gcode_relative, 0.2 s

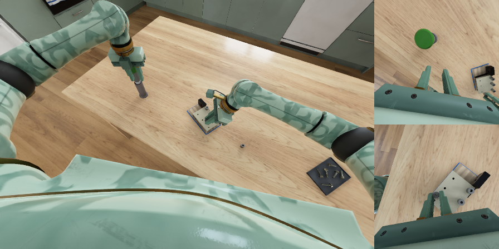R 428 -24 79, -7 44 -89, 99 15 0, 15. L 510 301 191, 0 0 -100, 19 -98 0, 29. Base. Camera 126 12 601, 45 9 -89, 19 -98 0

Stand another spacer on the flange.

T1 G91 G1 X22.0 Y16.9 Z-1.9 A7.6 B1.1 C1.2 S0.0
